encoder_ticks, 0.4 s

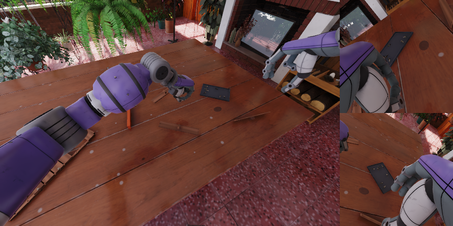R joints 78 71 -23 120 74 -86 26, 484 -300 253, 0 0 -100, 98 21 0, 48, tips 15 15 124, 24 78 125, 6 78 125, -10 40 66. L joints 90 16 -60 82 56 -62 0, 591 -66 79, 5 -6 -100, -59 81 -7, 0, tips 18 -41 106, 19 -53 107, 6 -45 62, -10 -43 56. Torso joints 363. Base. Head -1 50. Camera 182 -1 478, 64 -1 -77, -1 -100 0
2940,2854,1788,3417,2890,1070,2344,48,15,15,124,24,78,125,6,78,125,-10,40,66,3069,2230,1360,2981,2689,1345,2049,0,18,-41,106,19,-53,107,6,-45,62,-10,-43,56,363,0,0,2048,2041,2617

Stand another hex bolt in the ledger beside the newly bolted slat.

2940,2853,1788,3417,2889,1070,2344,47,15,16,124,24,78,125,6,78,125,-10,40,65,3069,2230,1360,2980,2689,1345,2048,0,18,-44,104,20,-51,106,6,-45,62,-10,-43,56,363,-30,69,2110,2040,2617
